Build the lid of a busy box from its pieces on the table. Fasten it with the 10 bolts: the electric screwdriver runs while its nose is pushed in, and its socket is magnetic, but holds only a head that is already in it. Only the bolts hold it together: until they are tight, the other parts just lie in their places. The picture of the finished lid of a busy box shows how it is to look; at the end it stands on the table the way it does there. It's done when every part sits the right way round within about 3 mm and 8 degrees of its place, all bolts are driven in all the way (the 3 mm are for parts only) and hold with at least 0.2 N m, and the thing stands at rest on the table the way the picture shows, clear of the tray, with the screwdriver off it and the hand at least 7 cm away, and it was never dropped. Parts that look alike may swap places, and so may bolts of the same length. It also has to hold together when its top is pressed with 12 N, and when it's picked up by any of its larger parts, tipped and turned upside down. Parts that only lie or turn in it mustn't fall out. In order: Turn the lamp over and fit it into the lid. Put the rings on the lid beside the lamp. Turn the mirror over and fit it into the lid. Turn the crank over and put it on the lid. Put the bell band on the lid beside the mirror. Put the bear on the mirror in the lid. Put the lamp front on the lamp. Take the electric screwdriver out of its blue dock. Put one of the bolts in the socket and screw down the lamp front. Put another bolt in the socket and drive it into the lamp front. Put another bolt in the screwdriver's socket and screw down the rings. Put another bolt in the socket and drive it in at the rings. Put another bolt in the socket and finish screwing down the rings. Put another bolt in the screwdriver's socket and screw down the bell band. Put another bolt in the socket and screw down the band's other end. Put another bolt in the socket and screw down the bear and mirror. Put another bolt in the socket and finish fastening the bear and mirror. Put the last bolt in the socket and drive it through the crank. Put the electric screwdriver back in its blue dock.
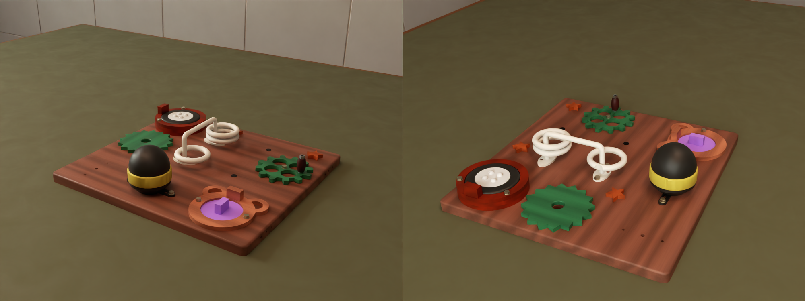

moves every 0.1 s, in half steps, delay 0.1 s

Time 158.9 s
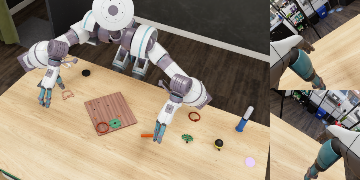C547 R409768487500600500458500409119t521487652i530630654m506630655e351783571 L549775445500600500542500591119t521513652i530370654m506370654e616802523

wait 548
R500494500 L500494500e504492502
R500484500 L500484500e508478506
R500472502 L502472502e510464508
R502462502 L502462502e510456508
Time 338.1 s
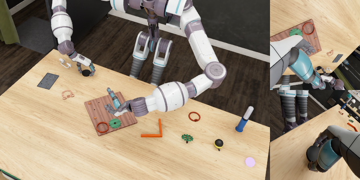C547 R428844615501600500598499482058t522519653i530598655m506596654e379734710 L478792504435501576509401508103t522504653i530381655m506380654e620745513

Lt500490500i500509500m500510500
Lt500494500i500504500m500502500
Lt500481500i500512500m500506500
Lt501469498i500520499m500511499
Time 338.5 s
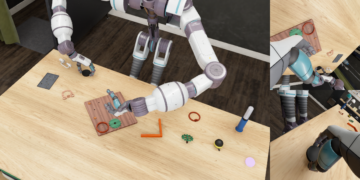C547 R428844615501600500598499482058t522519653i530598655m506596654e379734710 L478792504435501576509401508081t522491654i530391655m506388654e620745513

Lt500504500i500499500m500502500
Lt499515500
Lt499518500i500489500
hold
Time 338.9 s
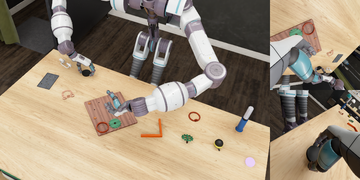C547 R428844615501600500598499482058t522519653i530598655m506596654e379734710 L478792504435501576509401508081t521492654i530391655m506390654e620745513

hold
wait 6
R500496500
R500492500m500495499
R498480500
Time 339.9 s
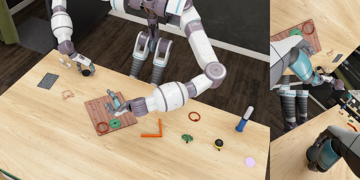C547 R428843615501600500598499482058t522519653i530598655m506596654e379733710 L478792504435501576509401508083t521494653i530390655m506390654e620745513

R500468500
R498450494494500498500
R498432488486498496500
R495418478478494491500
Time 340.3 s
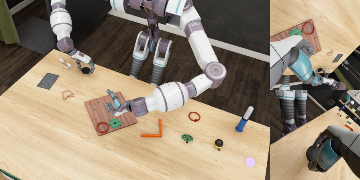C547 R428833613503600495598497482058t522519653i530598655m506596654e378725711 L478792504435501576509401508083t521494653i530390655m506390654e620745513

R493414470472492489500
R490426452466492487500
R488446436467492485500
R489468420467492483500
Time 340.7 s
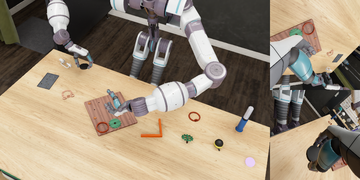C547 R427819606510597477599487488058t522519653i530598655m506596654e378714712 L478791504435501576509401508083t521494653i530390655m506390654e620745513

R487482408467492483500
R487492402467492483500
R488496398467492485500e503602464
R488498396467492485500
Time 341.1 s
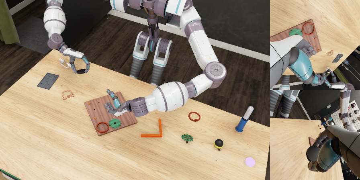C547 R425815586523587457596474499058t522519653i530598655m506596654e378728709 L478792504435501576509401508083t521494653i530390655m506390654e620745513

R490498396467492485500
R499498400467494483500
R511492404467494483500e518598443
R527486411469494483500
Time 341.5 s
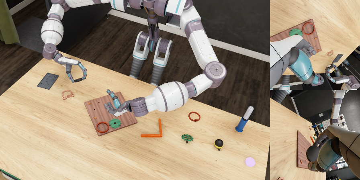C547 R425813562538569438592462514058t522519653i530598655m506596654e381756696 L478791504435501576509401508083t521494653i530390655m506390654e620745513

R543482415469494483500
R557474422469494483500
R566474430469494481500e550602448
R570470434469492479500e570616446
